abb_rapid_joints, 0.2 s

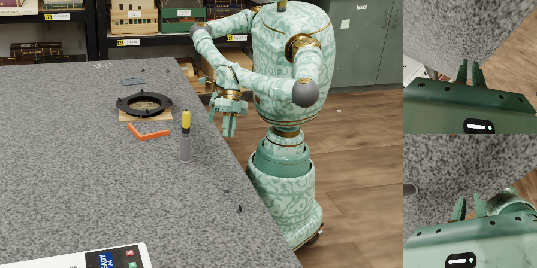R joints 97 -11 -106 91 107 -103 164, 395 99 95, 23 -12 -96, -45 -89 0, 20. L joints 89 69 -89 132 107 -130 29, 411 364 161, 19 42 -89, -96 -12 -26, 12. Torso joints 279. Base. Camera 934 1807 975, -25 -85 -47, -96 26 4
T_ROB_R: MoveAbsJ [96.7,-11.3,-105.8,91.2,106.8,-102.9,164.0], vmax, fine, tool0;
T_ROB_R: g_MoveTo 20.1;
T_ROB_L: MoveAbsJ [89.2,68.6,-89.0,132.2,106.8,-129.7,29.5], vmax, fine, tool0;
T_ROB_L: g_MoveTo 12.1;
Set_torso [278.7];
Set_base [0.0,0.0,0.0];

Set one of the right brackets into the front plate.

T_ROB_L: MoveAbsJ [83.6,69.2,-91.3,132.7,96.0,-130.9,18.1], vmax, fine, tool0;
